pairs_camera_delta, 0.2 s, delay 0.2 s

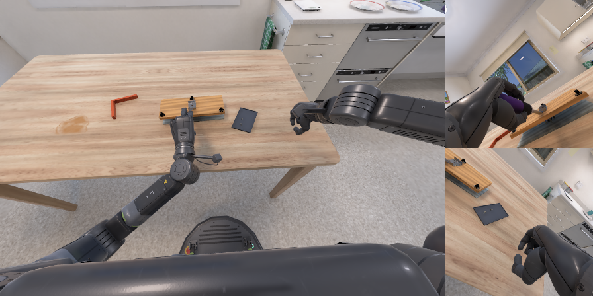R 259 -72 542, -1 54 84, -6 -84 54, 2, tips 18 34 107, 18 60 108, 7 43 74, -10 40 66, -21 39 60. L -128 -109 580, -13 -45 89, 6 89 46, 22, tips 15 -26 124, 24 -62 125, 6 -65 124, -10 -43 56, -22 -42 50. Base. Head -3 53. Camera 561, 0 -54 -84

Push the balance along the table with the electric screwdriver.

R: position x=+0 y=+0 z=+0 rotation rx=-0.1 ry=+0.0 rz=+0.0 grip=+1 thumb thumb_x=+0 thumb_y=+0 thumb_z=+0 index index_x=-1 index_y=+1 index_z=+0 middle middle_x=+0 middle_y=+0 middle_z=-1 ring ring_x=+0 ring_y=+0 ring_z=+0 little little_x=+0 little_y=+0 little_z=+0 | L: position x=-1 y=-10 z=+6 rotation rx=+0.3 ry=+0.0 rz=+0.0 grip=-15 thumb thumb_x=+1 thumb_y=-23 thumb_z=-7 index index_x=-2 index_y=+8 index_z=-3 middle middle_x=+1 middle_y=+10 middle_z=-5 ring ring_x=+0 ring_y=+0 ring_z=+0 little little_x=+0 little_y=+0 little_z=+0
